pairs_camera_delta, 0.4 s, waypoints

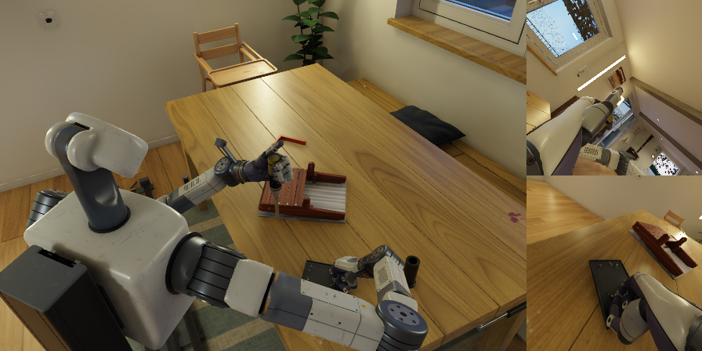R 234 341 1206, -11 83 54, -52 -51 68, 0, tips 18 40 105, 19 54 107, 6 44 66, -10 42 59, -22 41 54. L 37 -1 985, 26 38 -89, -87 50 -4, 0, tips 68 -93 80, 22 -49 87, 5 -44 82, -11 -42 78, -29 -46 75. Base. Camera 1037, -7 -77 -63

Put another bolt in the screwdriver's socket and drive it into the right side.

R: position x=+0 y=+2 z=+1 rotation rx=-0.1 ry=-0.1 rz=+0.0 thumb thumb_x=+0 thumb_y=+5 thumb_z=-2 index index_x=+1 index_y=-4 index_z=-2 middle middle_x=+0 middle_y=+1 middle_z=-3 ring ring_x=+0 ring_y=+1 ring_z=-2 little little_x=+0 little_y=+1 little_z=-2 | L: position x=+0 y=+0 z=+0 rotation rx=+0.3 ry=-0.1 rz=+0.0 thumb thumb_x=-4 thumb_y=-2 thumb_z=+0 index index_x=+0 index_y=+1 index_z=-3 middle middle_x=+0 middle_y=+0 middle_z=-5 ring ring_x=+0 ring_y=+0 ring_z=-3 little little_x=+0 little_y=+0 little_z=-1 | base forward=+0 left=+0 turn_left=+0.0
